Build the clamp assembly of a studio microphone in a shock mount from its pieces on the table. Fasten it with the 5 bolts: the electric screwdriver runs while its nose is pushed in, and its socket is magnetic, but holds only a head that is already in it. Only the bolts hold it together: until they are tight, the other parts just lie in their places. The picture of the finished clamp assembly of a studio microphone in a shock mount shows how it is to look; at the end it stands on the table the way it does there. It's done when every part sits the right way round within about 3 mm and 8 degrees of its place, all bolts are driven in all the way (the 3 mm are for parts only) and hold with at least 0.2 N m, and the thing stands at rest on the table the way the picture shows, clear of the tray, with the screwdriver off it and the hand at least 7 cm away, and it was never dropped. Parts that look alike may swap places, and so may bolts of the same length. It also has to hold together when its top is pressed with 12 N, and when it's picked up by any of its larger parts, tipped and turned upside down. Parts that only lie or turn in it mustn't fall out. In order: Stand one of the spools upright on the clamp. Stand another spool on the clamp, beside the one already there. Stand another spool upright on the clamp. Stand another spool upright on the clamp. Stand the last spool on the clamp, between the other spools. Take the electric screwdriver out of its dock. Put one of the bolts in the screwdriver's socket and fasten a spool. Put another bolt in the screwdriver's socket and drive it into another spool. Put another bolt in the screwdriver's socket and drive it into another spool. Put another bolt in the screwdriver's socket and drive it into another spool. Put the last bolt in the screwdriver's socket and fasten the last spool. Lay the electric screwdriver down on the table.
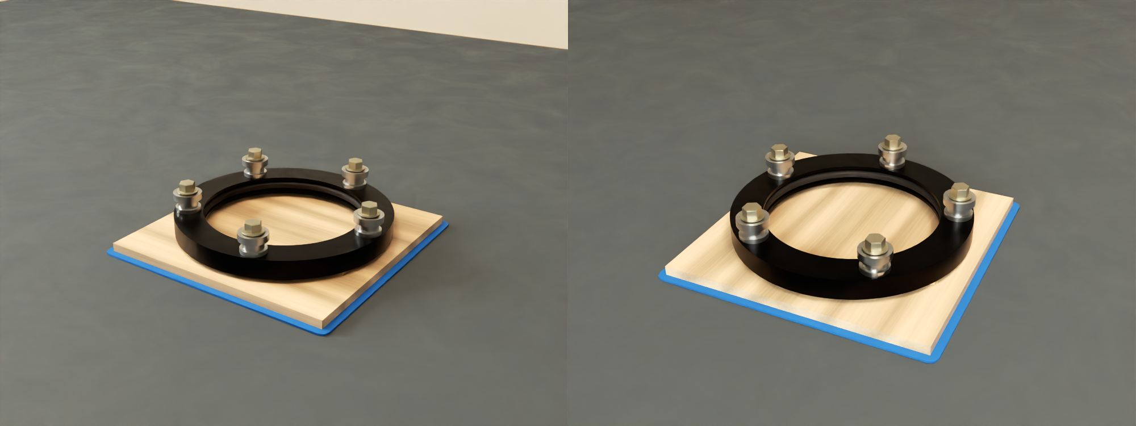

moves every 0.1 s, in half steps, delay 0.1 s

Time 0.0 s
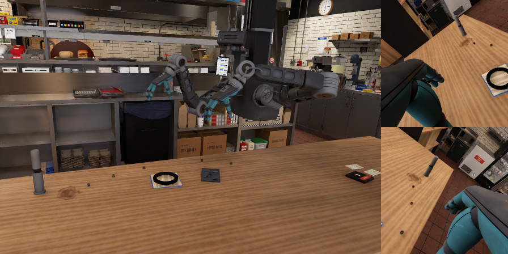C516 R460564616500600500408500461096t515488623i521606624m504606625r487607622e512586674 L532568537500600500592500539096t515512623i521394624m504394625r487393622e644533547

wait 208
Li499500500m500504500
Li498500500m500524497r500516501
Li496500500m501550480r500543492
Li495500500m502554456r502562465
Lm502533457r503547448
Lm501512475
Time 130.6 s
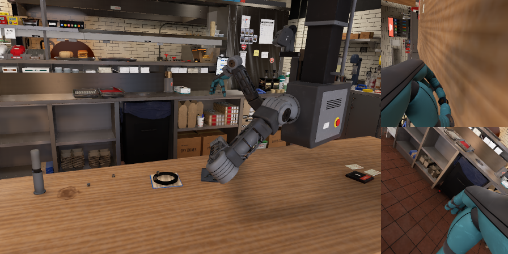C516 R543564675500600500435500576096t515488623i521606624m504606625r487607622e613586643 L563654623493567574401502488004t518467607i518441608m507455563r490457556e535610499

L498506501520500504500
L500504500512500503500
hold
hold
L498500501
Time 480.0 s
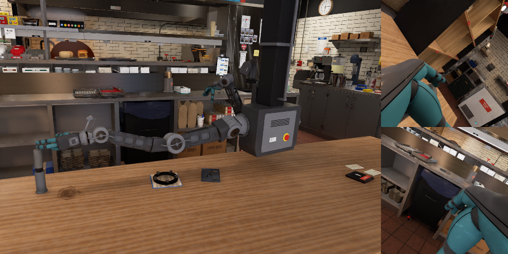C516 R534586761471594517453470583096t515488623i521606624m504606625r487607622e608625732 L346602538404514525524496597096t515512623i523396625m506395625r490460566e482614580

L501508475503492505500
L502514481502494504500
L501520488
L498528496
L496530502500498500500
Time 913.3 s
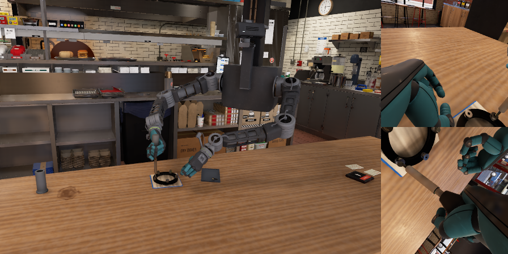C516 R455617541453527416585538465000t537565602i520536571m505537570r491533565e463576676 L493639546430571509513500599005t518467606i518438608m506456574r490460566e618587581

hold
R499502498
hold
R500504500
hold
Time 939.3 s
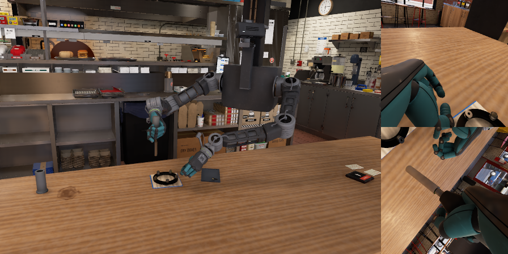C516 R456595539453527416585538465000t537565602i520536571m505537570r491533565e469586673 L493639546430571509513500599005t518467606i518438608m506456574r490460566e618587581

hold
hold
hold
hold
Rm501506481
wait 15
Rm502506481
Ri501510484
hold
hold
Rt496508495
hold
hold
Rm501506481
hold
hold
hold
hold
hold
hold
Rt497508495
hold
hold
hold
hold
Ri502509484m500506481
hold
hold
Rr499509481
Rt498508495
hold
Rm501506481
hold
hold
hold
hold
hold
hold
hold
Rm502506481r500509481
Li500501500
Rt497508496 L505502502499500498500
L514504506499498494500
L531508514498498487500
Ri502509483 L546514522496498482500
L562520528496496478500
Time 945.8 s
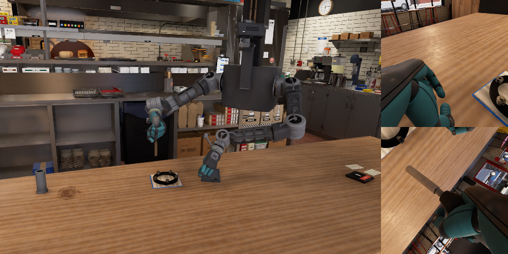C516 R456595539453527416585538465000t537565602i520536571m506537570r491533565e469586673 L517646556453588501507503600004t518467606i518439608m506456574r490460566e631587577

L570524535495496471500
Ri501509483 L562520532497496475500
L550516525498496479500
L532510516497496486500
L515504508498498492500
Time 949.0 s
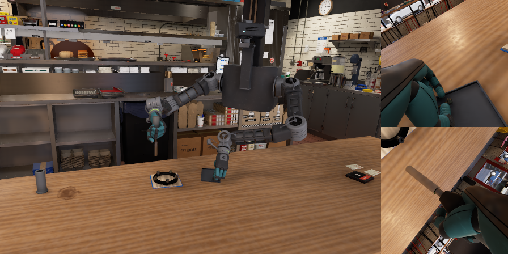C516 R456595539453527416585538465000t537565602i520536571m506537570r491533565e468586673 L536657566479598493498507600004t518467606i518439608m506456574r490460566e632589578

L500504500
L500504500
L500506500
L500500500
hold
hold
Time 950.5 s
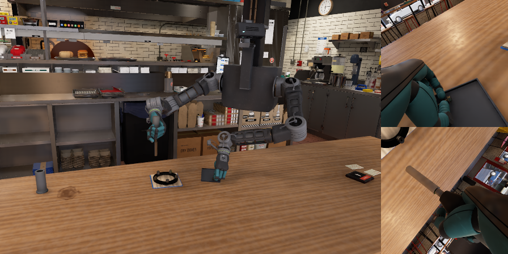C516 R456595539453527416585538465000t537565602i520536571m505537570r491533565e468586673 L536658566479598493498507600000t518462604i519445605m506456571r490460563e632590578

Ri501509483 L499502498t500498499i500502499m500500497r500500497
Li500502500m500500497r500500497
L500504500t500497499i500503499m500500497r500499497
Lm500500497r500499497
Lm500500497r500499497
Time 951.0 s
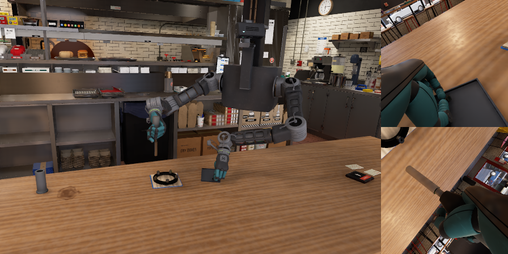C516 R456595539453527416585538465000t537565602i520536571m505537570r491533565e468586673 L536658566479598493498507600000t518461604i519445606m507456566r490459559e632590578

Lt500496499m500500497r500499498
Rt497508496m502506481 Li500504499m500499498
Lr500499499
Lm500499499r500499499
hold
hold
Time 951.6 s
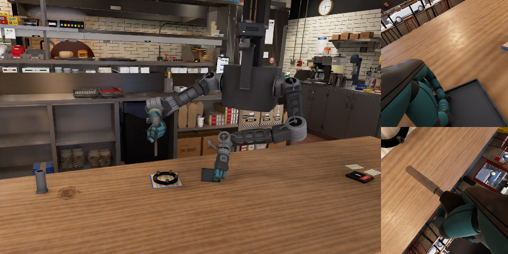C516 R456595539453527416585538465000t537565603i520536571m506537570r491533565e468586673 L536658566479598493498507600000t518461605i519445606m507455563r490457556e632590578

Le530602570
hold
Rr500509481 Lt501496499i501505498
hold
Rt497509494
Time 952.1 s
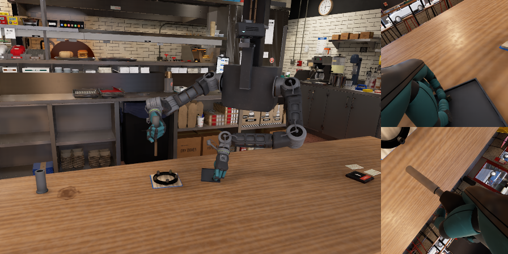C516 R456595540453527416585538465000t537565603i520536571m506537570r491533565e468586673 L535658566479598493499507600000t518461605i519446607m507455563r490457556e636602587

Rm501506481 Lt500495498
Ri502509484
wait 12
Rm500506481
hold
Li501505497
hold
hold
hold
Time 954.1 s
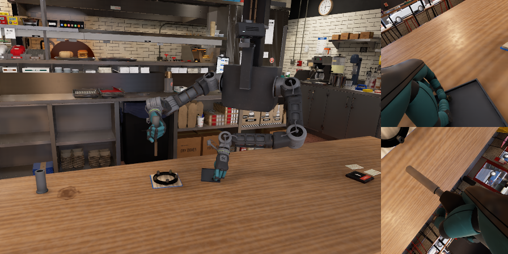C516 R456595539453527416585538465000t537565602i520536571m505537570r491533565e468586673 L535658566479598493498507600000t518461605i519446607m507455563r490457556e636602587

Rm501506481
Lt500496499
hold
hold
hold
hold
hold
Rt496508495
hold
hold
hold
Rt497508495m502506481
hold
hold
hold
hold
hold
Ri501509483
Rm501506481
hold
hold
hold
hold
Rt497507496
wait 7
Rm500506481
Lt500495498i501506496
R506492504502498499500 L500502500t501489495i502511493m500500501r500500501
R515482508502496499500 L501498502t502484491i504516489
R527468514500492500500 L501488502i504516488
R537454517500486500500m501506481 L498474501501500502500t502483490
R548442521502482499500 L493454499503504507500i504517487m500500499r500500499
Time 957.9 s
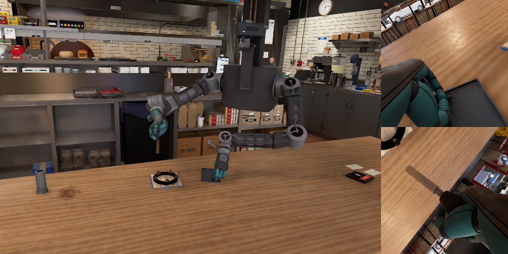C516 R459591541456527415586539467000t537565602i520536571m505537570r491533565e468585674 L536657567479598493498507600000t518460605i519446607m507455563r490457557e636602586

R555434522502480499500i502509484 L487440500507508510500
R558432523502480499500 L486428498512512516500e521476479
R559432525502480499500 L484420499515516522500
R561432526500480500500 L483418497517518525500
R561432524500480500500 L481422502519520526500
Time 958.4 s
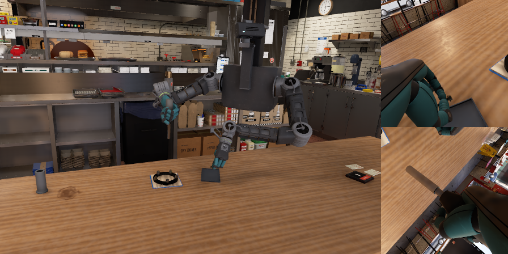C516 R475574547471528408591539483000t537565602i520536571m505537570r491533565e465581676 L532640567467594503507499600000t518460606i519446607m507455563r490457556e641598582

R559434520502480499500 L479428503519520526500e527482487
R559432516502480499500 L479434502518518527500
R560434518502480499500m502506481 L479438499518518527500
R559436520502480499500 L480440501519520526500
R552442519502482499500 L479442502519520526500
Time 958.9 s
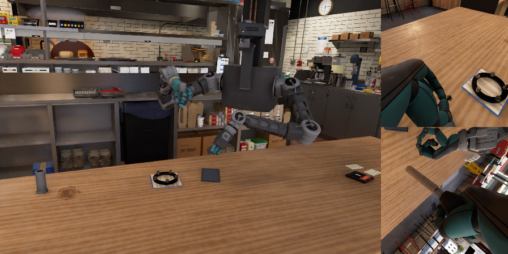C516 R492556553489527404592539500000t537565602i520536571m505537570r491533565e464576672 L526620568448581526526486595000t518460605i519446607m507455563r490457556e648594579

R543450515500484500500t498507496 L477444502518518527500e510488493
R530464512500488500500 L477444502518518527500
R518476509502492499500 L480444501518518527500
R509488505 L479450503519520526500
L478456504519520526500t501484490
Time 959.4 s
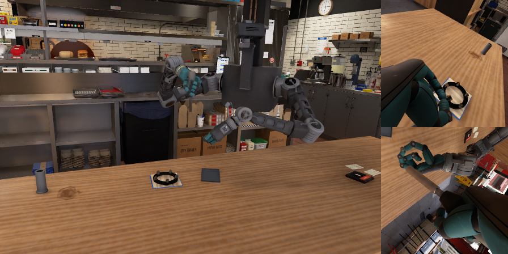C516 R503544557501527404592538512000t538565602i520536571m506537570r491533565e465571667 L519602570437558551549479584000t518460605i519446607m507455563r490457556e650591578

R500498500m501506481 L477458502518518527500
L477462502518518527500
L478462504519518526500
R500498500501500502500 L478462504519518526500
L478464504518520527500
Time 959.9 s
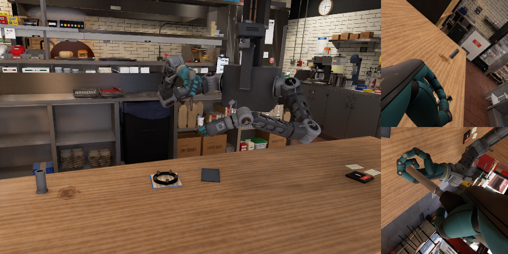C516 R503544557501528404592538512000t538565602i520536571m506537570r491533565e465571667 L513591572436534569567479572000t518460605i519446607m507455563r490457556e646594579

R500500500t497507496 L478468504518520527500
L476472505518518527500
L473474504519518526500i504517486
Rt496508496 L473480504519518524500
Rr499509481 L473482504517518525500
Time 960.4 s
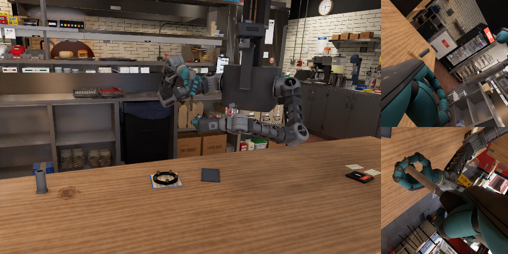C516 R503544557501527404591539512000t538565602i520536571m506537570r491533565e465571667 L507581573445506583582487555000t518460605i519446607m507455563r490457556e633600585

L475488503517518525500
L477492502515516522500
L483494502512510516500
L491496500507506510500
Rt497508495 L497500499503504505500t502484491
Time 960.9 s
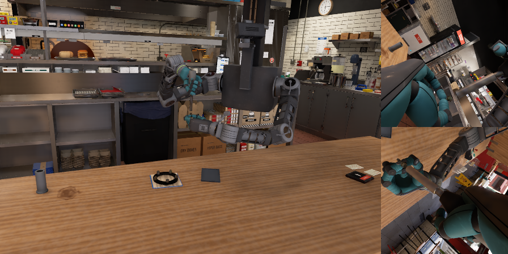C516 R503544557501527404591539512000t537565603i520536571m506537570r491533565e465571667 L501577574459483590591499541000t518460605i519446607m507455563r490457556e617601591

Rm500506481 L500498500
Rt497508494i501509483
hold
hold
Rm501506481
Le508490489
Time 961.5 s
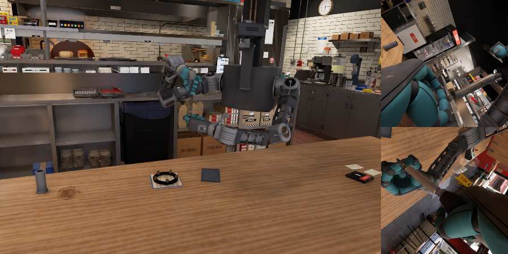C516 R503544557501527404591539512000t537566601i520536571m505537569r490533565e465571667 L501577575461481590592500540000t518460606i519446607m507455563r490457556e616601592

Le518480473
L499500498e524472466
Rt497507496 Le524470466
Le520468468
Le518466469
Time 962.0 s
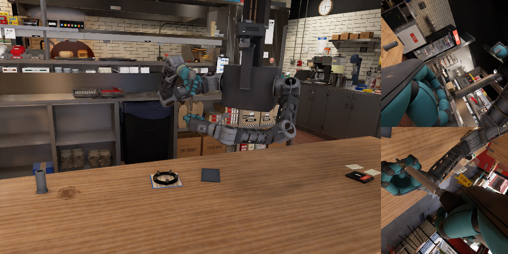C516 R503544557501527404591539512000t537566601i520536571m505537570r490533565e465571667 L501577575461481590592500540000t518460606i519446607m507455563r490457556e621594584

Rm502506481r500509481 Le515464471
Rt497507497 Le514464473
Le510464475
Le508468480
hold
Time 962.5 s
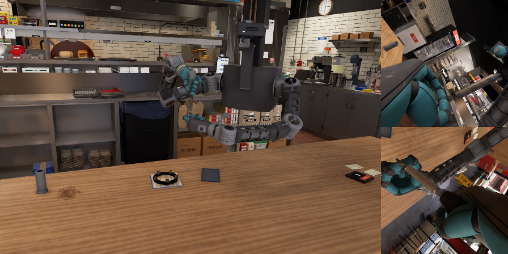C516 R503544557501527404591539512000t537565602i520536571m506537570r491533565e465571667 L501577574461481590592500540000t518460606i519446607m507455563r490457556e624586578

Rt496508495
hold
L500500500
hold
Ri502509484 Lt501485491
R500504500 L500504500
R500514500 L500516500e500514500
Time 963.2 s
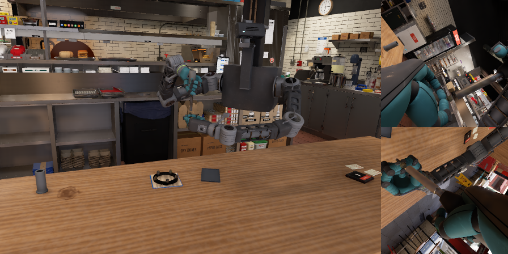C516 R503544557501527404591539512000t537565602i520536571m506537570r491533565e465571667 L501577574461481590592500540000t518460606i519446607m507455563r490457556e624584577

R498526501 L500528500e499528498
R498540501m501506481e496538502 L500540500e501542497
R500548500e496548502 L500548500e500550500
R500556500e500558500 L500558500e500560500
R500562500t497508495e499564498 L500564500e501566497
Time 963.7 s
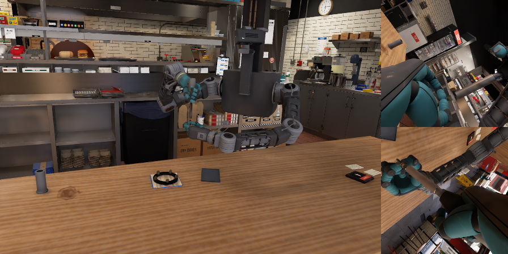C516 R503554557501527404591539512000t537565602i520536571m506537570r491533565e465579668 L501587574461481590592500540000t518460606i519446607m507455563r490457556e624593577

R500566500e497568499 L500566500e502570495
R500564500e495568498 L499566498e502574490
R500562500e491566495 L497564499e505574487
R500556500e488562495 L497558499e505570482
R500550500e488554493 L497548499e507564479
